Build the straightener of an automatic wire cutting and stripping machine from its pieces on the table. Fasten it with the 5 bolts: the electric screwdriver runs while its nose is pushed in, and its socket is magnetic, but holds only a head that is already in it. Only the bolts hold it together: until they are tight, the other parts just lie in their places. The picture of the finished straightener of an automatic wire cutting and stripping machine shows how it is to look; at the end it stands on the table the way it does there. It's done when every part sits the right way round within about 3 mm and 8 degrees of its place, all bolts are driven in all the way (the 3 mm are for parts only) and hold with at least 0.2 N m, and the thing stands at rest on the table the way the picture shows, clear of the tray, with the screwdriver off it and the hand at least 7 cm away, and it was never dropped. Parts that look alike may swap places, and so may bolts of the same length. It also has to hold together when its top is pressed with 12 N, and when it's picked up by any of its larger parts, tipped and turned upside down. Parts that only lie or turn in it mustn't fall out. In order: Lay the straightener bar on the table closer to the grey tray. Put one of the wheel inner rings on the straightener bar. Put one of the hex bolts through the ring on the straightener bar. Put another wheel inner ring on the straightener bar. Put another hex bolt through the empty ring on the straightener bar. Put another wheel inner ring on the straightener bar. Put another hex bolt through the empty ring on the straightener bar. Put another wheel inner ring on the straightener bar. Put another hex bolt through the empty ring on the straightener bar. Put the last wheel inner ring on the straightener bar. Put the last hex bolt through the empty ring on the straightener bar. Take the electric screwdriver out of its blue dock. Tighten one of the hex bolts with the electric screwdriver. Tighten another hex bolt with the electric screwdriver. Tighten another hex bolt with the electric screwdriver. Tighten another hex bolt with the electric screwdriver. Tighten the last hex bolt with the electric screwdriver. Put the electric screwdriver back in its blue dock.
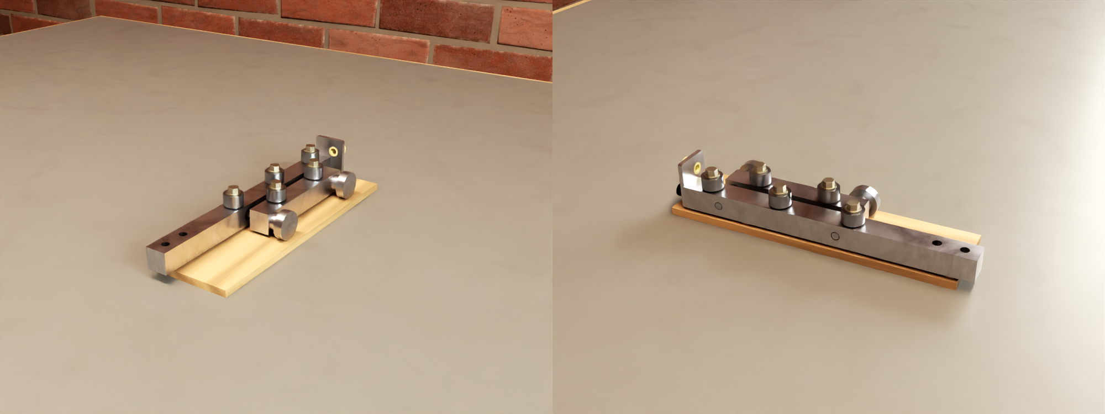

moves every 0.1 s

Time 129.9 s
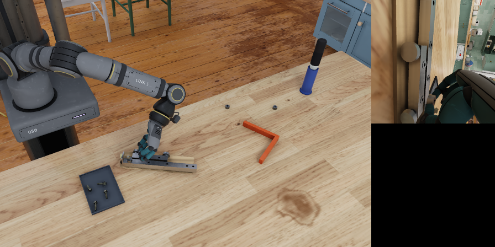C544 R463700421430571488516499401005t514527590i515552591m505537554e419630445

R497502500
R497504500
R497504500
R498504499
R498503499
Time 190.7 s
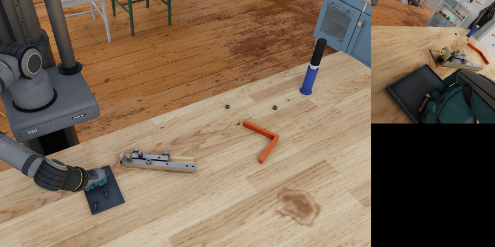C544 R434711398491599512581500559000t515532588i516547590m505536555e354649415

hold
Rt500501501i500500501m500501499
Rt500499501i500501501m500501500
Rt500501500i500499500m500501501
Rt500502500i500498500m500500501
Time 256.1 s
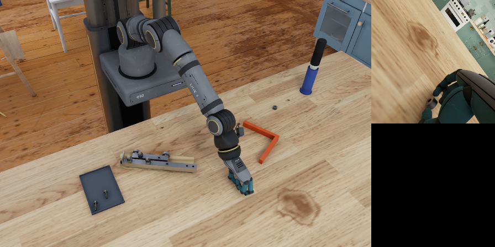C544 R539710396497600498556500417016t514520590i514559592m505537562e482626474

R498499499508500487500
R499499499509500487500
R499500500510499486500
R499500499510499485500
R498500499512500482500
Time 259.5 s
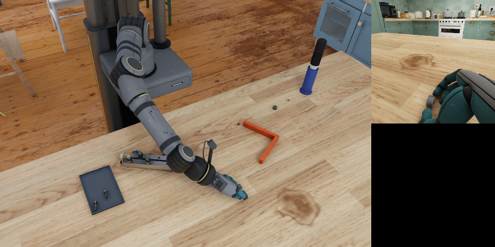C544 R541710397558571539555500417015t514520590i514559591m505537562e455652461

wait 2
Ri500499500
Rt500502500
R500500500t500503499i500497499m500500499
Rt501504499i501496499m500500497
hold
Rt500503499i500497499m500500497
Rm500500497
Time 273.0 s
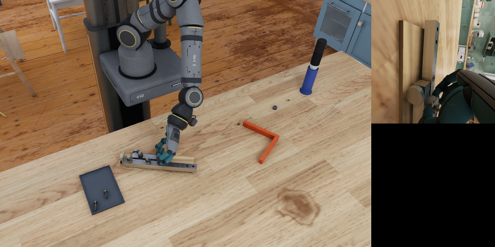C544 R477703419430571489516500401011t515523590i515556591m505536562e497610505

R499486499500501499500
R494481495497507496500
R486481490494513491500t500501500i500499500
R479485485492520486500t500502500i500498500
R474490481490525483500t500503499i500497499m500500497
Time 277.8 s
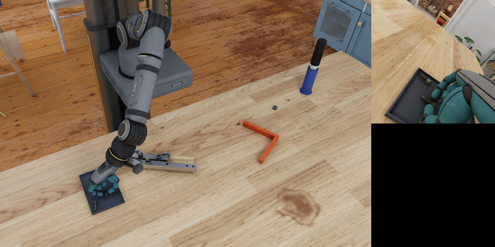C544 R441709390505599485405500468006t515526590i515553592m505537562e476621474

R500504500
R500504500
R500504500
R500500500
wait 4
Rt500499501i500499500
hold
Rt500501500i500498500
Rt500502499i500498499
Rt500504499i500497499m500500498
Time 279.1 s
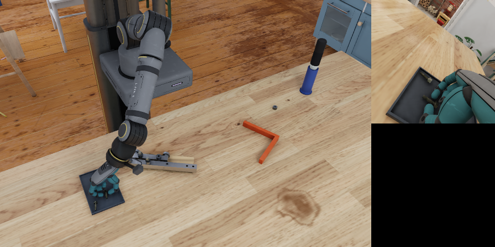C544 R441710390505599485405500468005t515527590i515552591m505537562e476622474

Rt500505498i500496498m500500497
hold
Rt500503499i500498499m500500497
Ri500498500m500500497
hold
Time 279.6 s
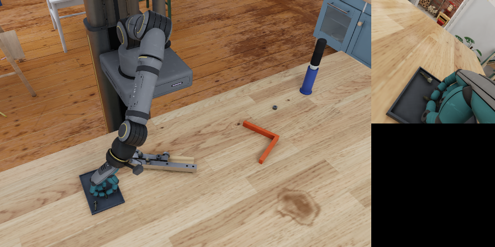C544 R441710390505599485405500468000t515532588i516548590m505537558e476622474

Rt500502500i500498500m500500497
Rt500502500i500498500
Rm500500498
Rt500498501i500501501m500501499
Rt500501500i500499500m500500501
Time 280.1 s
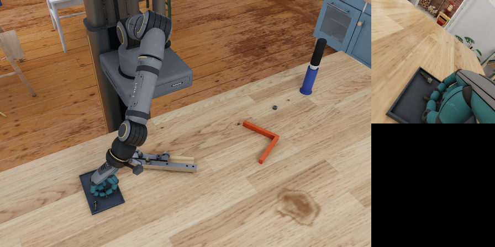C544 R441710390505599485405500468000t515533589i516547591m505537555e476622474

R500501500t500502499i500498499
Rm500500499
Rt500503499i500497499
R500501500
Rm500501499
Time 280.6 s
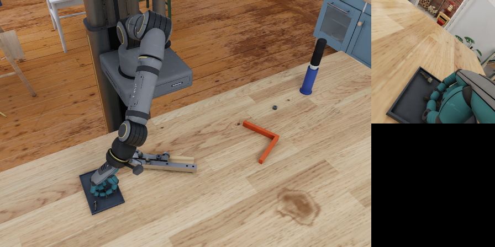C544 R441710390505599485405500468000t515533589i516547590m505537554e476622474

Rm500501499
hold
hold
R500501500
hold
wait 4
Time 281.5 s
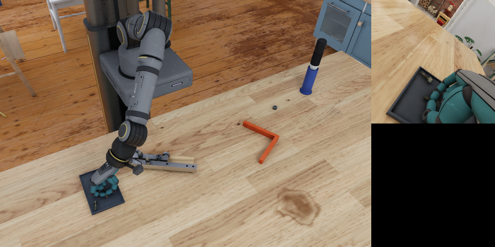C544 R441710390505599485405500468000t515533589i516547591m505538553e476622474

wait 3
Re508505501
hold
R500498500
R501491500500499501500
R503482502502496503500
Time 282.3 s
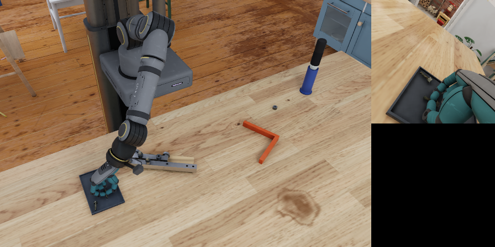C544 R441710390505599485405500468000t515533589i516546591m505538553e478623474

R509475506506489507500t501503499
R516472511510482511500i501497498
R522474515514477515500
R524478517515474517500
R525483518516473518500
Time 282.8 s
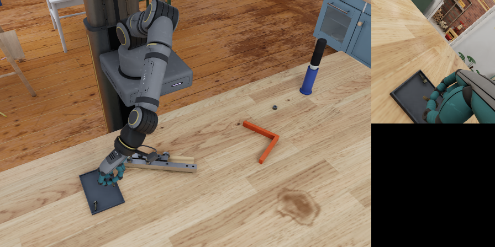C544 R446701394494600496414493449000t515534589i516546591m505538553e481616481

R526486519516472517500
R527488519516472518500
R527489519516472518500
R527491519516472518500
R527492519516472518500
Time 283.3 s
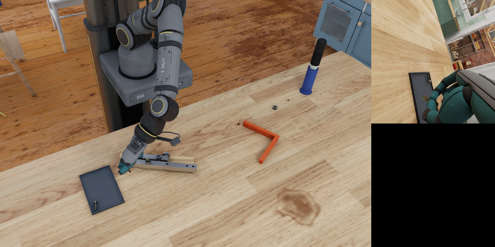C544 R456695402467594510444489418000t515534589i516546591m505538553e486611489

R528493520516472517500
R528494521516472518500
R527496521516473518500
R526498521516473518500
R526500521516473518500
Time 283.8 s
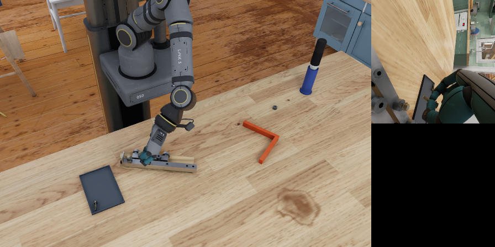C544 R467692411440579511482500402000t515534589i516546591m505538553e489608497

R525502521516473517500
R523506520515474516500
R519510517513478514500
R513514512509484510500
R508515507506491506500
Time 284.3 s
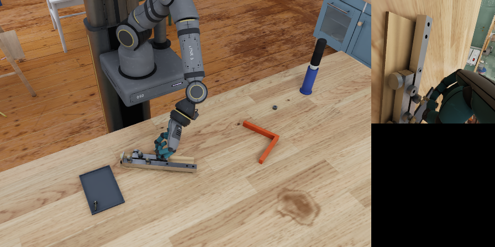C544 R476694419421561500517521404000t515534589i516546591m505538553e491607501

R504511503
hold
hold
hold
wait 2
Ri500497499
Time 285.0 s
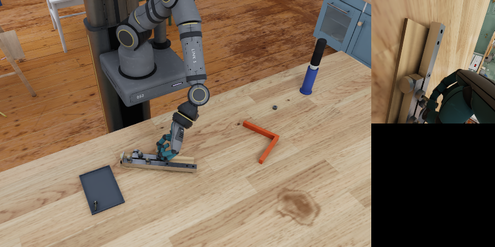C544 R477697420419559498519524405000t515534589i516546591m505538553e492608501

hold
hold
hold
hold
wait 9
Rt500504499
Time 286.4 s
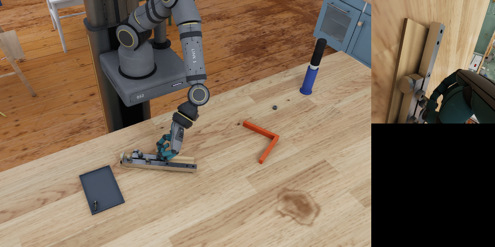C544 R477697420419559498519524405000t515533589i516546591m505538553e492608501

hold
hold
Ri501496498
hold
hold
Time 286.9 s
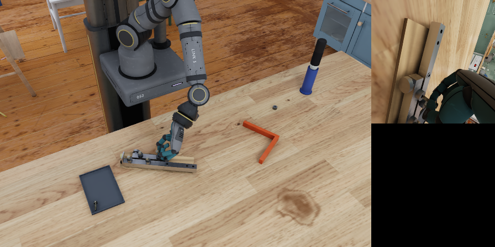C544 R477697420419559498519524405000t515534590i516546591m505538553e492608501

hold
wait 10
Rt501504498
hold
hold
hold
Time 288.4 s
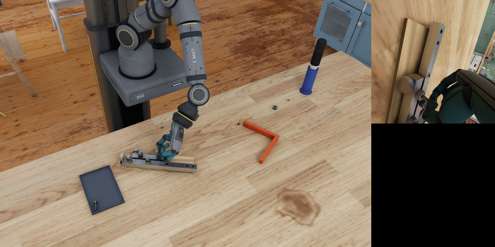C544 R477697420419559498519524405000t515534590i516546591m505538553e492608501

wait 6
R499500499
R498501498500499499500
R498502498499499498500
R497502498
R498501498
R498501498499500501500
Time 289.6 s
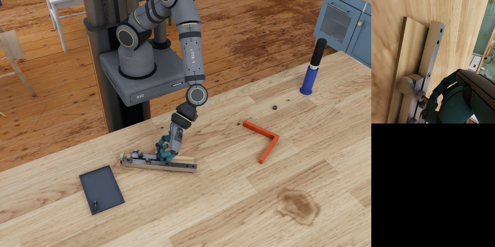C544 R477698419420560497521523405000t515534590i516546591m505538553e492608501

R499501499497500503500
R499501500495500506500
R500501500493500508500
R500501500491500509500
R501501500489500510500
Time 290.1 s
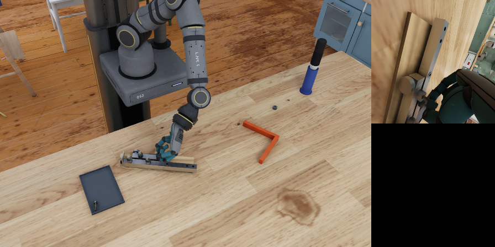C544 R476698419416554493519518403000t515534590i516546591m505538553e497611502

R501501501489500511500
R502501501489500511500
R502502502489500511500
R502502502490500510500
R502503502491500509500
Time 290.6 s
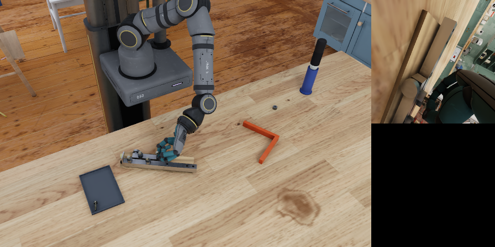C544 R477698419410541487517506402000t515534590i516546591m505538553e505620506

R501502501493500507500
R500503501495500505500
R500503501e503506499
R499504501
hold
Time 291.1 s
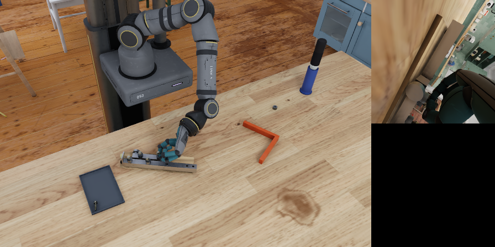C544 R477699420407532484517499401000t515534590i516546591m505538553e508624507

hold
hold
hold
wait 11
Ri500497498
Rt500501499i500499499
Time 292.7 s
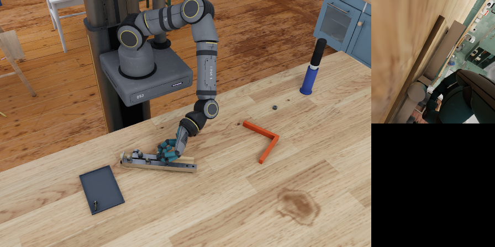C544 R477699420407532484517499401000t515534590i516546591m505538553e508624507

Rt500499500i500501500
hold
Rt500498500i500502500
Rt500497500i500503500
hold
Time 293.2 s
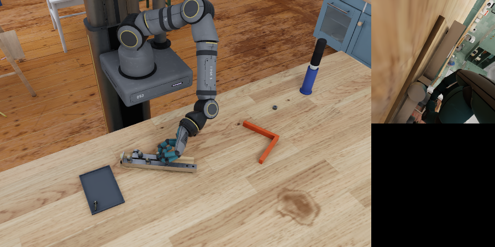C544 R477699420407532484517499401000t515532590i516549591m505538553e508624507

hold
Rt500499500i500501500
Rt500497500i500502500m500499502
Rt500497500i499502500m500499505
Rt500497500
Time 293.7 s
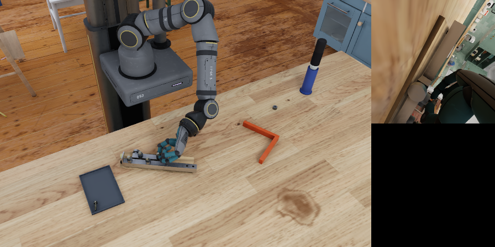C544 R477699420407532484517499401003t515529590i516551591m505537555e508624507

Rm500500505
Rt500497500i500502500m500500505
Ri500502500
hold
hold
Rm500500501
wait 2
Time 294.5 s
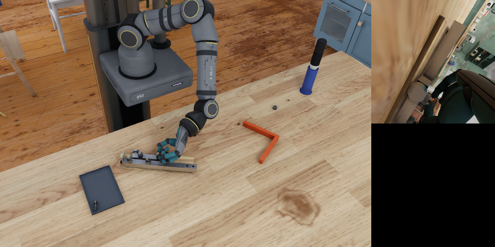C544 R477699420407532484517499401007t515525590i515554591m505537562e508624507

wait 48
R500493500
R502486501500500499500t500499501
R512481508501500495500
R526481517501500490500i500501500
R541485526502501485500t500499500
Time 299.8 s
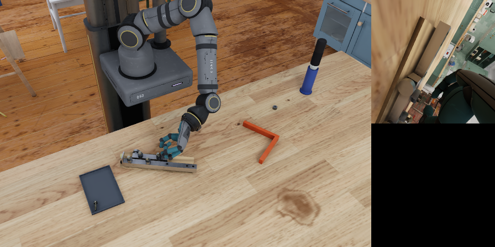C544 R479695421407534484517499401008t515525591i515554591m505537562e506619509

R550490532502501482500i499502500
R555494535502502481500
R557497537503502480500t500499500
R558499538503502480500
R558500538503501480500t500498500i500501500
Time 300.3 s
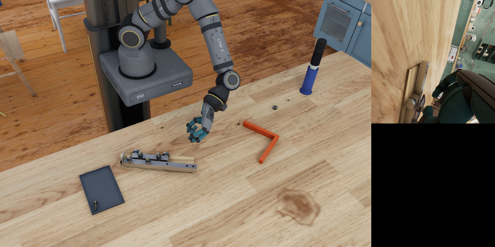C544 R503693436421559487515498401010t515524590i514556592m505537562e501610516

R558501538503501480500
R558502537503501480500
R557503537503502480500
R556505538502502480500i500501500
R556506538502502480500
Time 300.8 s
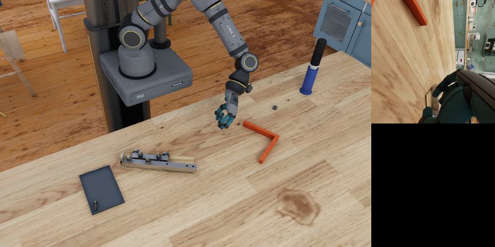C544 R527694452440579491512498401012t515522590i514557592m505537562e500609521

R556506537503501480500t500498500i500501500
R555506536503501480500
R556507537503501480500t499498500i499501500
R556508537502501479500i500501500
R556508537503501479500
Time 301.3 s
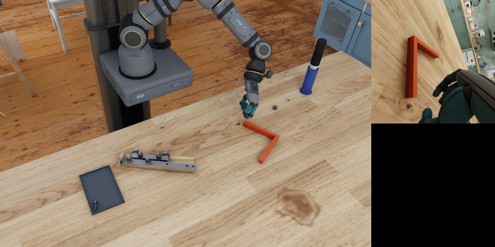C544 R551698467464593494510498401015t514520590i514558592m505537562e503611525

R555509537503501479500
R554510537503501480500
R552512535502501481500
R547514532502501482500
R536515525502501486500
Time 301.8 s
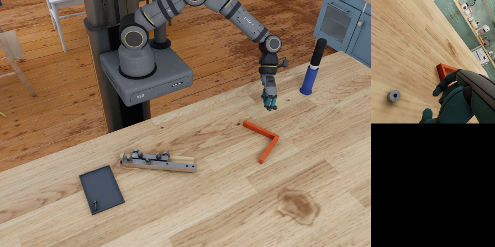C544 R572702481488599498508499400015t514520590i514559592m505537562e507618529

R524515516501501490500
R513511508501500494500
R505507503
hold
hold
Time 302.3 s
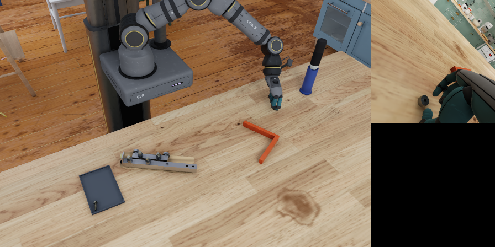C544 R581707487500600499507499400015t514520590i514559592m505537562e510621530

hold
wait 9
R502500499
R504501498
R505503498
R504504498
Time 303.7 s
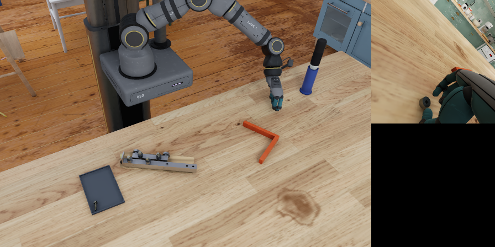C544 R582707487500600499507499400015t514520590i514559592m505537562e510622530

R502506498
R501506499
R500505499
R500504499
R499504499
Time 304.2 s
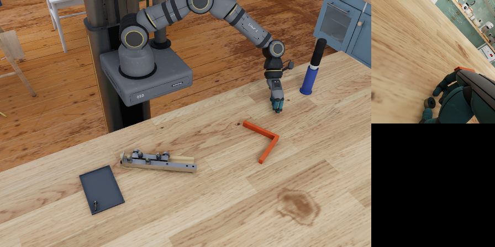C544 R583710486500600499507499400015t514520590i514559592m505537562e511624530

R499504499
R499504499
R499504499
R499499499
hold
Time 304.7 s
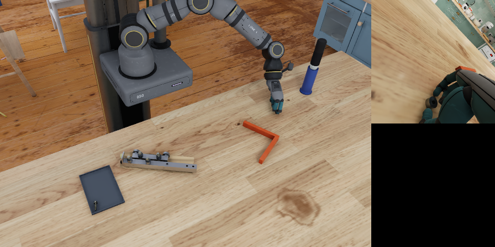C544 R583711486500600499507499400015t514520590i514558591m505537562e512625530

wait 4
R500500500t500501500i500499500
hold
Rt500503499i500497499m500500499
Rt500504499i500497499m500500497
R499500499i500497499
Rm500500497
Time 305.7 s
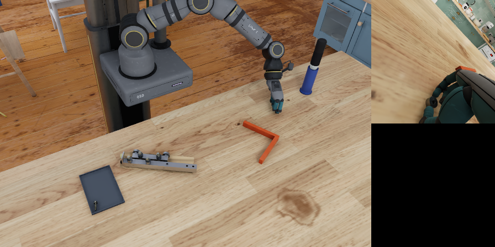C544 R583711486500600499507499400010t514524589i515555590m505537560e512625530

Rt500502500i500498500m500500497
hold
Rm500500497
Rt500502500i500498500
hold
Rt501502500i500498500
Ri500498500m500500499
